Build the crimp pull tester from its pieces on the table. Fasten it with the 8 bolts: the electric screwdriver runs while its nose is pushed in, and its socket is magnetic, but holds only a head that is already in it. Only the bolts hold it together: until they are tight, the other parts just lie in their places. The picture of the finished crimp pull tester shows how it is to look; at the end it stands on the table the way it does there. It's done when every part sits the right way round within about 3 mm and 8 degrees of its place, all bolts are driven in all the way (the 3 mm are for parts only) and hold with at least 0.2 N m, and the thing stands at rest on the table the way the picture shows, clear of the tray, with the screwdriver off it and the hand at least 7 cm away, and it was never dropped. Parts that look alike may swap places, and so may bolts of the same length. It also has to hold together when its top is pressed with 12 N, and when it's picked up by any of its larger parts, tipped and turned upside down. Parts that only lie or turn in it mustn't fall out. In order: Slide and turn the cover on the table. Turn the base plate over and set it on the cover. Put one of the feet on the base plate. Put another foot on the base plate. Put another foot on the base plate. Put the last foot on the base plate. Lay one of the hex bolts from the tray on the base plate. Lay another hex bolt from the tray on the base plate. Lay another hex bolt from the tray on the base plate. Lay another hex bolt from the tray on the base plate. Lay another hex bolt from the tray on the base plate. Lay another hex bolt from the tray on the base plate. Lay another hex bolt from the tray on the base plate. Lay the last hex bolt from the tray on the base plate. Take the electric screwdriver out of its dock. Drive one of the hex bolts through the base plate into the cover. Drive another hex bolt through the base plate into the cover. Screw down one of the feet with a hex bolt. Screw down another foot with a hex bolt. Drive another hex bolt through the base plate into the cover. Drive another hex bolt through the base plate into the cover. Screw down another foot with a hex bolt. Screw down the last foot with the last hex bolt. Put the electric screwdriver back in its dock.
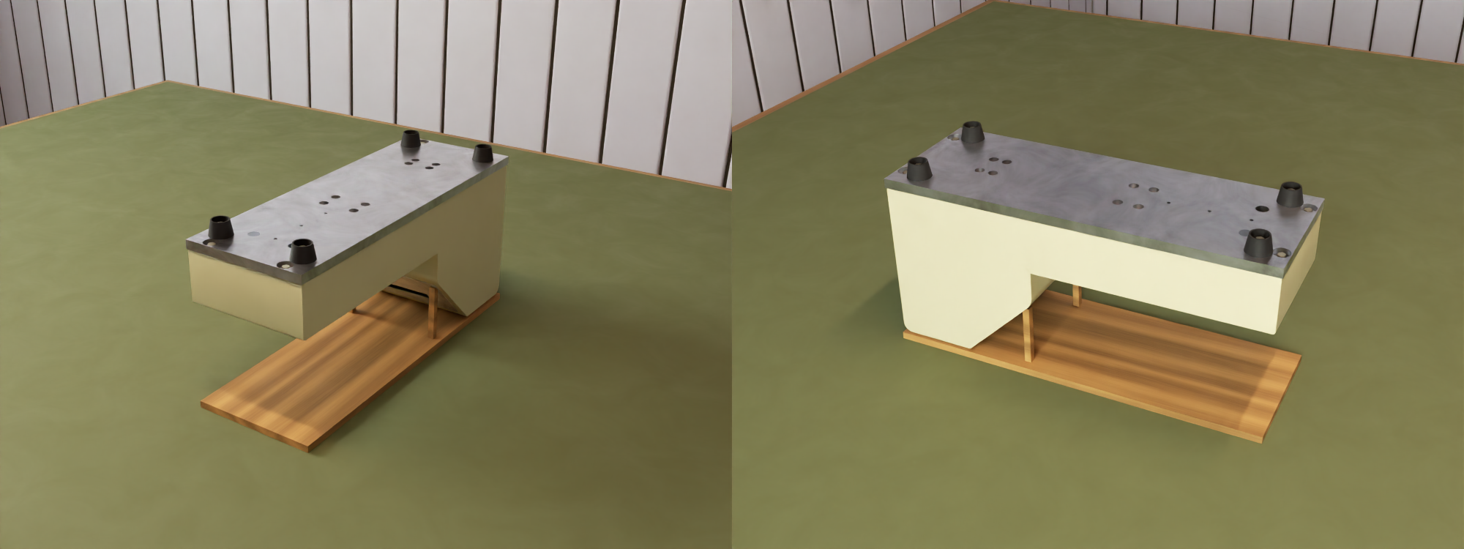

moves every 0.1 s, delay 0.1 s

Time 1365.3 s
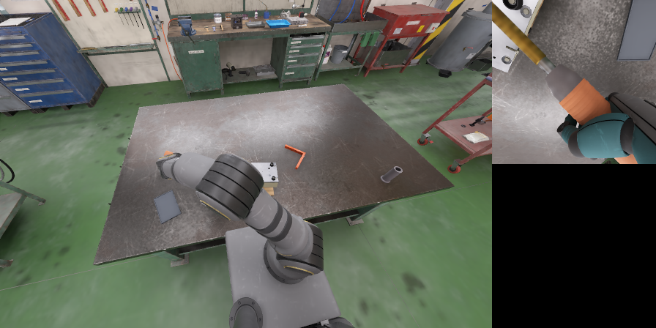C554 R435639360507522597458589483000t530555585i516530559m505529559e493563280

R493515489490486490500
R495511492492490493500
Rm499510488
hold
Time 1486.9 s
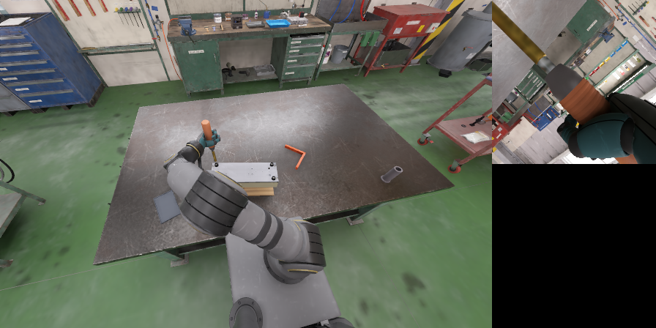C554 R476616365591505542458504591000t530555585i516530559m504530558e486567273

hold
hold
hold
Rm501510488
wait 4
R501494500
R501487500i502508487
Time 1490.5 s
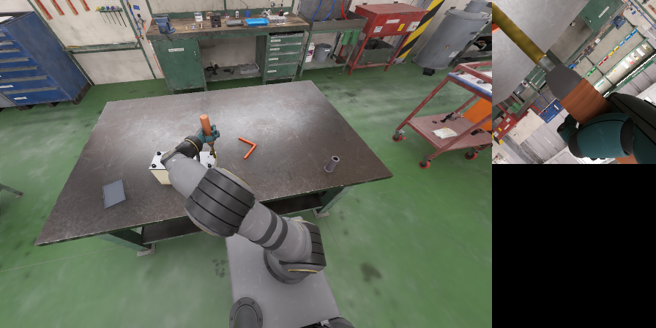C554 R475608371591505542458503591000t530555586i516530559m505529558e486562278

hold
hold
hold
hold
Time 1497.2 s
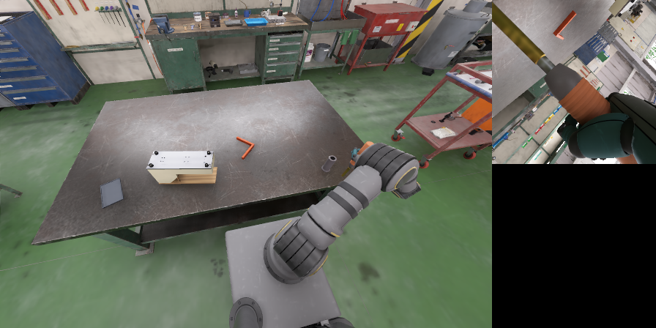C554 R624629371522504597403503522000t530555585i517530559m504530558e580573305

Rm501510489
hold
Rt499503499
Rt499501500
R499499500499500501500t499500500i501508487
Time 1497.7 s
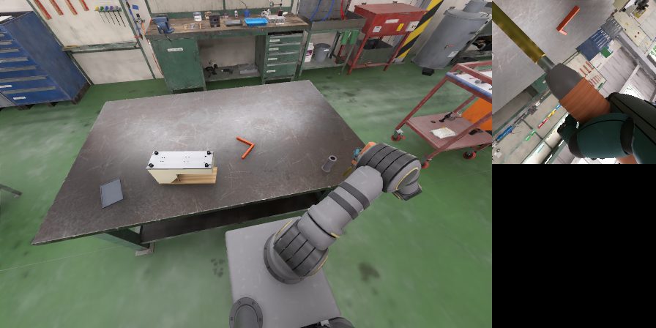C554 R624629371524504597403503523000t530554586i517530559m505530558e580573305

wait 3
Rt498502499
hold
hold
Rt498503498m499510488
hold
hold
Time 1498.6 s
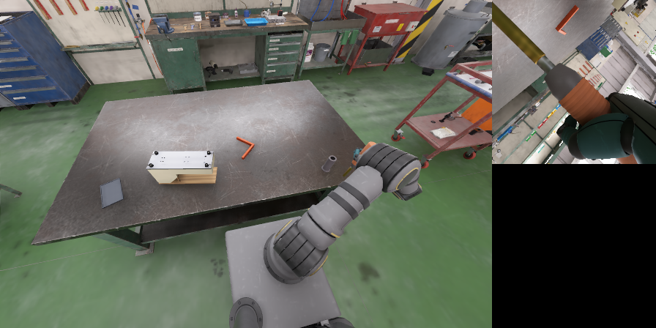C554 R624629371524504597403503523000t529554586i516530559m504530558e580573305

hold
hold
hold
Rt498503498m501510489
hold
hold
hold
Rt498503499
hold
Rt498504499i502508487
hold
hold
Rt499502499
Rt500501499
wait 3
R500499506
R499499516i502508488
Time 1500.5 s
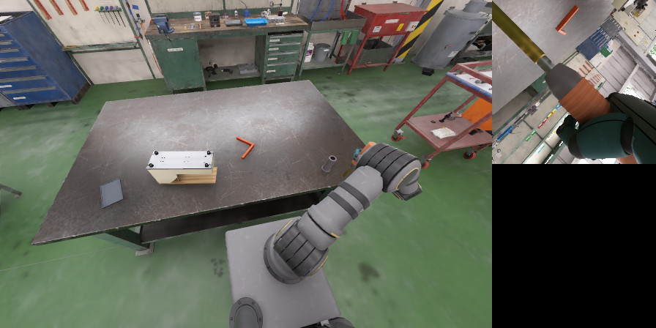C554 R624629371524504597403503523000t530554587i517530559m505530558e580573305

R498499529m499510489
R496499539
R496499546
R495499549
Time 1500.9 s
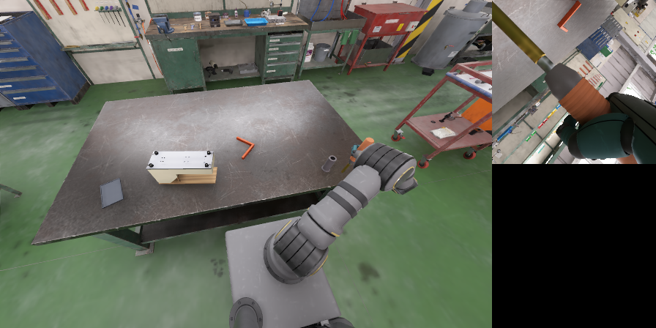C554 R624629380523504597403503523000t530553587i517530559m504530558e579576308

R496499549i501508488
R495499548m500510489
R496501539
R496505528
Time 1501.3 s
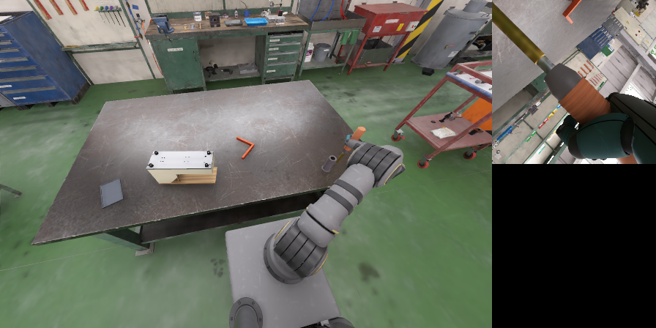C554 R620631388526504596404503526000t530553587i517530559m504530558e574582307

R497507515
Rt498502498m501510489
hold
Rt498503498
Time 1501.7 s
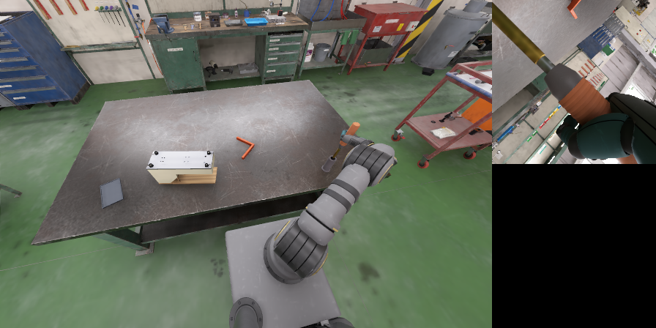C554 R620633395527504596404503527000t530554586i517530559m504530558e574586309

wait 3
R500502500
R500504500t498503499
R500506500
R500507500t499501499
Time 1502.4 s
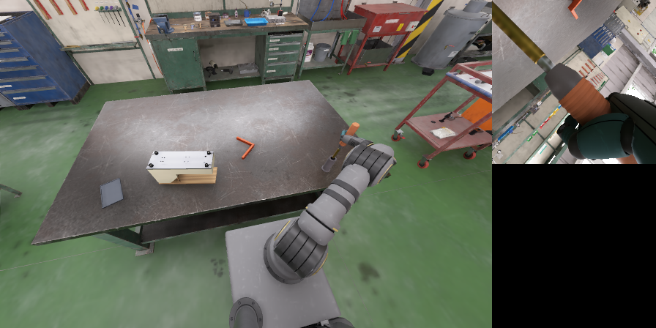C554 R620634395527504596404503527000t529554586i517530559m505530558e575587309

R500507500t499501499
R499506500
R499504500
Rm500510489
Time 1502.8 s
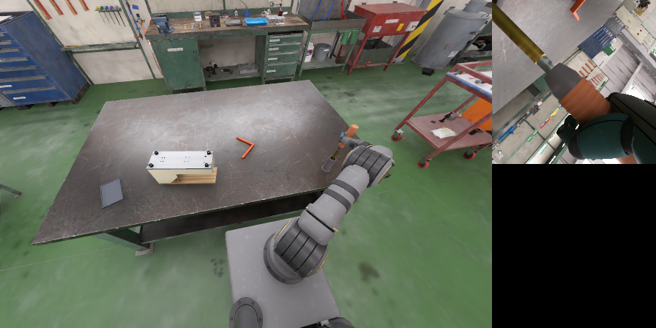C554 R620637395527504596404503527000t529554586i517530559m505530558e575588309

hold
Rt499502499
hold
Rt499503499
R500504500
R499512500e500509504
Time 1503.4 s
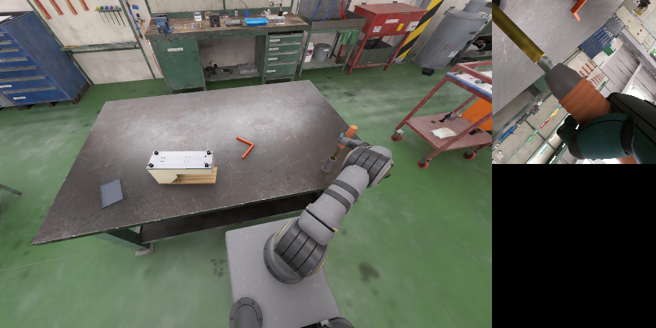C554 R620637395527504596404503527000t530554586i517530559m505530558e575589309

R500521500
R499527500
R500529500t498504498
R500530500m499510488
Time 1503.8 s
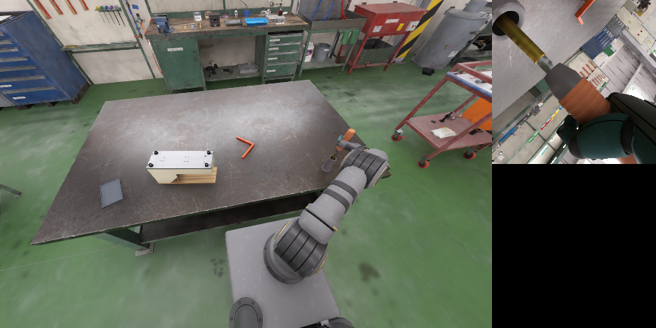C554 R620645395527504596404503527000t530554586i517530559m505530558e577594311

R500528500
R500524500t499502499
R499517500499500501500
Rt499503498
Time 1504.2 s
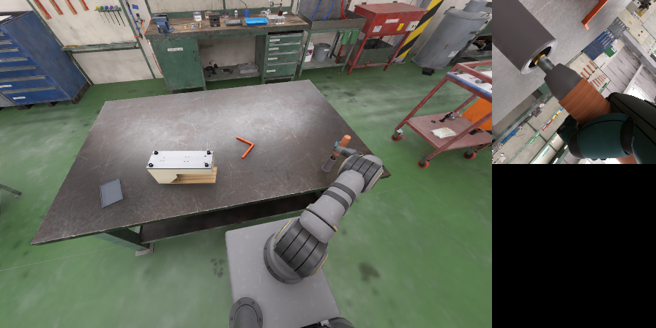C554 R620653395527504596404503527000t529554586i517530559m504530558e578599311

Rm501510489
R500500500t498503498
hold
hold
Rt498504498
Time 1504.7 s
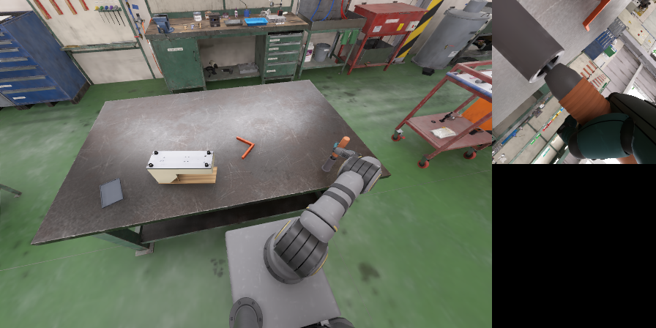C554 R620654395527505596404502527000t529554586i517530559m505530558e578601311

R499501500
R499504500
R499506500t498504497
R500507500
R500507500
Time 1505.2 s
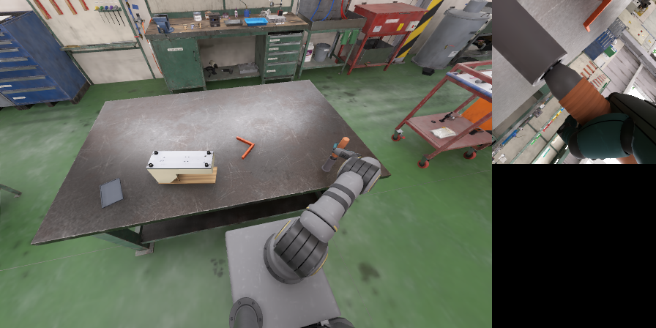C554 R620656395527505596404502527000t529554586i517530559m505530558e579602311

R499507499
R499507499
hold
hold
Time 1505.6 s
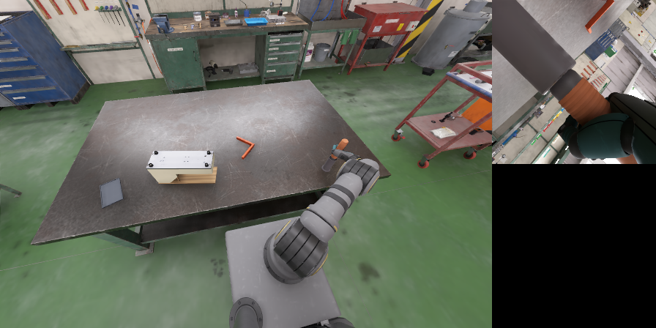C554 R620658395527505596404502527000t529555585i517530559m505530558e579604311

R500499500
Rt499501500
hold
hold
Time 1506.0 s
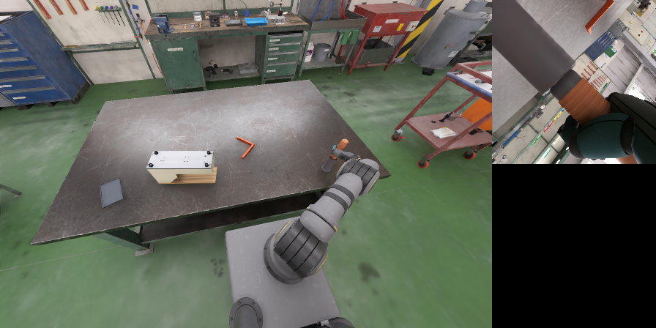C554 R622655401523505597403502523000t529554586i517530559m505530558e584601316

Rt500501500
R499499500
Rt499500501i500502499m500503497
R499499500500500500500t499491508i500500517m500502506
Rt494468518i501516539m499513529
Rt492452518i504547545m499538543
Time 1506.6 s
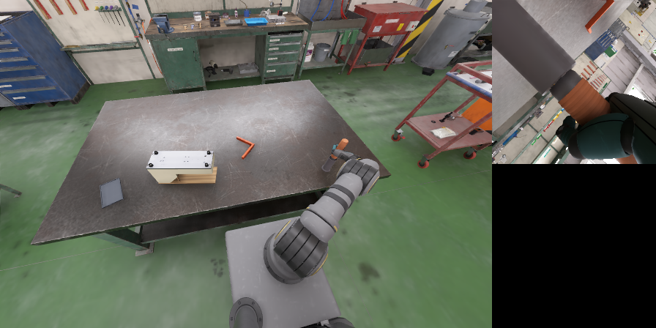C554 R620658395527505596404502527000t530551589i516530563m505530561e579604311

Rt486451510i502557530m498556538
Rt489466501i500545507m499544520
Rt490479497i499521497
Rt495488497i499508498m501513499
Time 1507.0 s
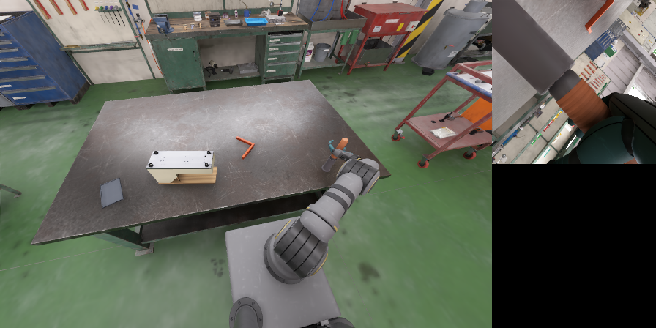C554 R622655401524505597403502523065t518501606i519581607m503577606e584601316

Rt497493498
R499500496
R496499485m500502500
R492498471
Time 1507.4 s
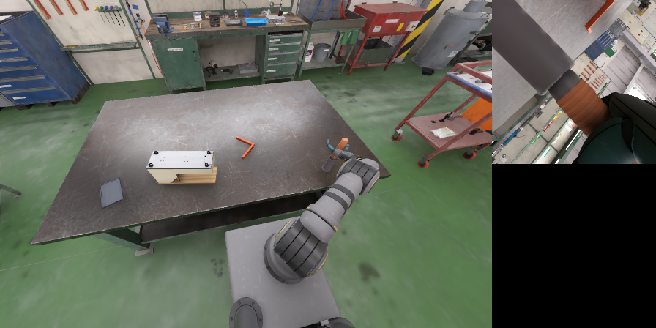C554 R621655401524505597403502523081t513490603i518588604m504589605e584601316

R489497460
R487496454
R486496452
R486495454
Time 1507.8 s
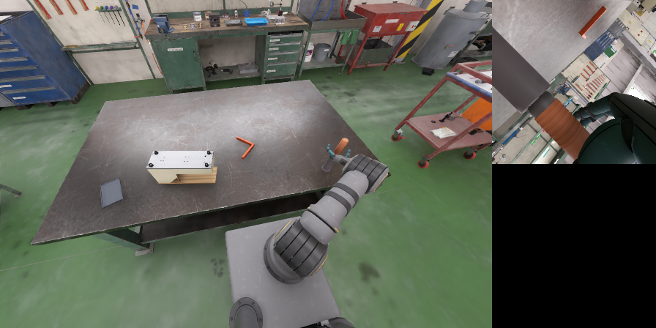C554 R619655390524505597403502524081t513490603i518588605m504590605e584593313

R488496461e498481493
R491497471
R495498483
hold
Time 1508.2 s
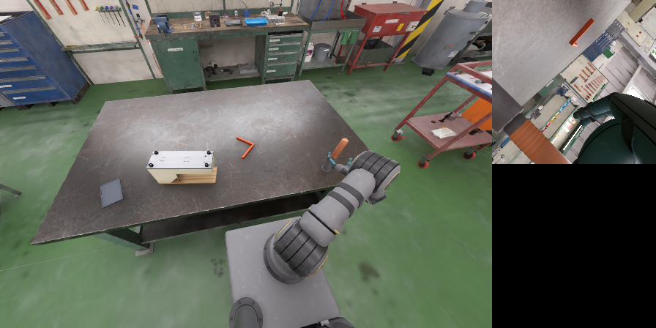C554 R615653375524505597403502524081t513490603i518588605m504590605e583585310

hold
R499500500
hold
hold
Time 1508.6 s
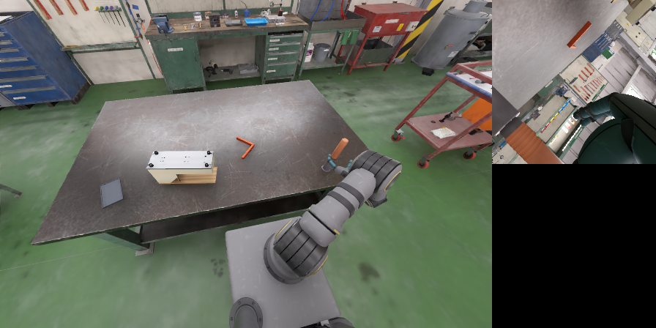C554 R615654374524505597403502524081t513490603i518588605m504590605e583585310

hold
hold
hold
hold
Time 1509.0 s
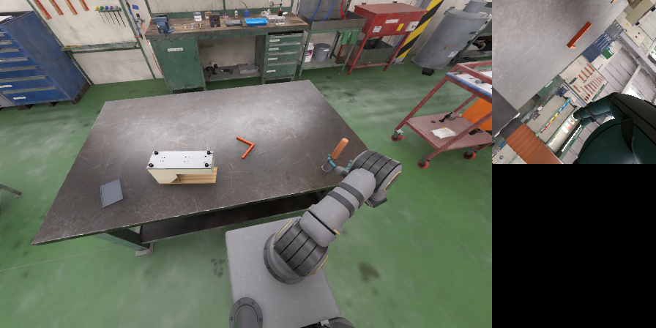C554 R615654374523505597403502523081t513490603i518588605m504590605e583585310

hold
hold
hold
hold
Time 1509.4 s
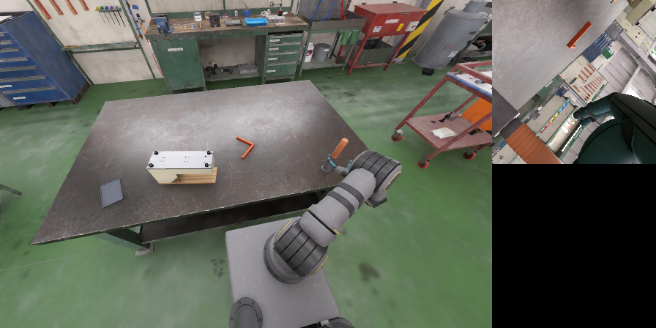C554 R615654374523505597403502523081t513490603i518588605m504590605e583585310

done
